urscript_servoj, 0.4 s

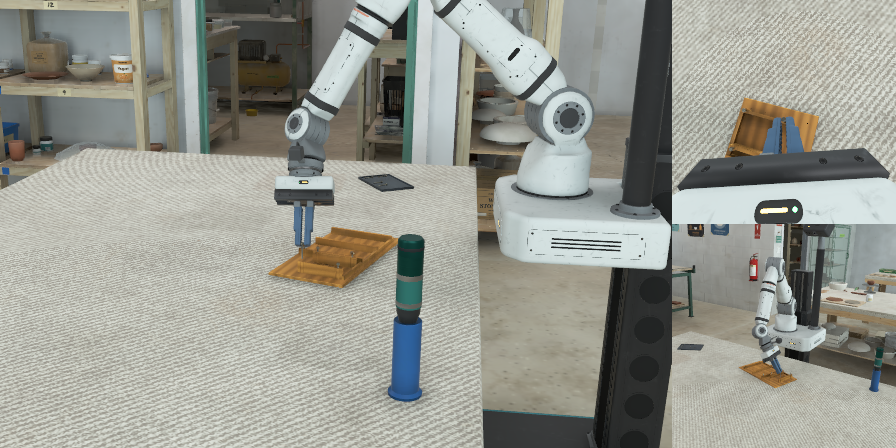R joints -13 42 109 55 39 -125, 544 234 830, -5 52 -85, 100 4 -3, 6. Torso joints 480. Base. Camera 301 1738 1335, 11 -95 -30, -99 -12 1
servoj([-0.2352, 0.7245, 1.9026, 0.9660, 0.6746, -2.1864])
rq_move(241)
set_torso([0.480])
set_base([0.000, 0.000, 0.0000])

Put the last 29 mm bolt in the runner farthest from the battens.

servoj([-0.2342, 0.7360, 1.9023, 0.9774, 0.6683, -2.2020])
rq_move(255)
set_base([0.000, 0.000, 0.0004])
